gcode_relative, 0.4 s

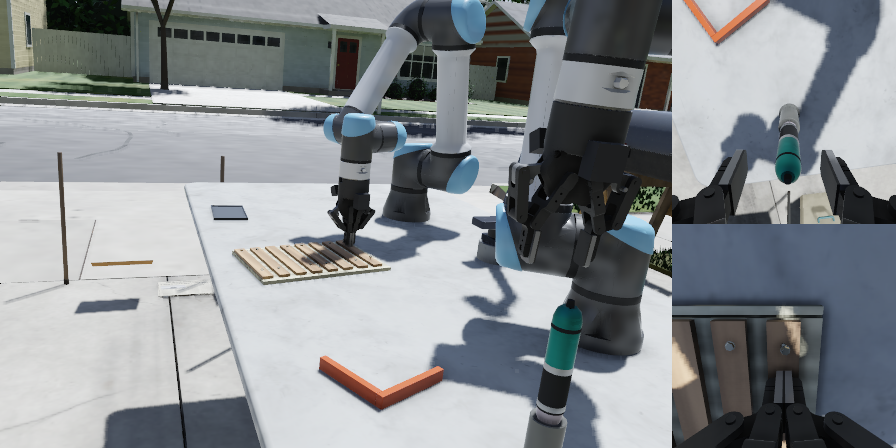R 366 -96 39, -1 -1 -100, -98 -17 1, 0. L 424 698 275, 3 -5 -100, -98 18 -4, 56. Camera 846 1185 443, -31 -91 -26, -95 31 7

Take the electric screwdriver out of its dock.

T1 G91 G1 X0.0 Y0.0 Z0.0 A0.0 B0.0 C0.0 S0.1
T2 G91 G1 X2.9 Y31.4 Z3.2 A1.6 B1.7 C0.8 S56.1
